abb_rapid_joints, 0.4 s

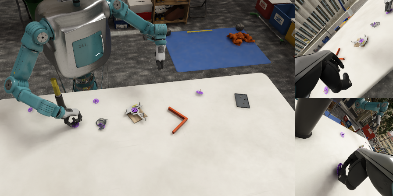R joints 9 42 0 106 77 -82 -77, 412 -303 771, 18 1 -98, 8 100 2, 0, tips 17 38 106, 19 52 108, 7 44 67. L joints 34 43 -12 120 57 -87 0, 483 253 912, 0 0 -100, -82 58 0, 9, tips 18 -30 106, 18 -65 108, 6 -43 74. Torso joints 259. Base. Camera 1258 -635 1876, -48 50 -72, 69 72 4
T_ROB_R: MoveAbsJ [9.2,41.8,-0.3,105.6,77.0,-81.6,-77.0], vmax, fine, tool0;
T_ROB_R: g_MoveTo 0.0;
T_ROB_R: Set_thumb [17.5,38.1,105.7];
T_ROB_R: Set_index [19.1,51.9,107.6];
T_ROB_R: Set_middle [6.8,43.5,67.2];
T_ROB_L: MoveAbsJ [33.6,43.3,-12.3,119.9,57.3,-86.9,0.2], vmax, fine, tool0;
T_ROB_L: g_MoveTo 9.2;
T_ROB_L: Set_thumb [17.6,-29.8,106.0];
T_ROB_L: Set_index [17.6,-64.7,107.9];
T_ROB_L: Set_middle [6.2,-43.3,74.0];
Set_torso [259.0];
Set_base [0.0,0.0,0.0];

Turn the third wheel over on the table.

T_ROB_R: MoveAbsJ [8.8,41.7,-0.2,105.1,77.0,-81.2,-77.8], vmax, fine, tool0;
T_ROB_R: Set_thumb [17.7,40.6,104.6];
T_ROB_R: Set_index [19.1,49.5,106.3];
T_ROB_R: Set_middle [6.7,43.5,67.1];
T_ROB_L: MoveAbsJ [33.6,43.3,-12.3,119.9,57.4,-86.8,0.2], vmax, fine, tool0;
T_ROB_L: g_MoveTo 8.8;
T_ROB_L: Set_thumb [17.5,-29.7,106.0];
T_ROB_L: Set_index [18.0,-64.5,107.1];
T_ROB_L: Set_middle [6.1,-43.0,74.1];
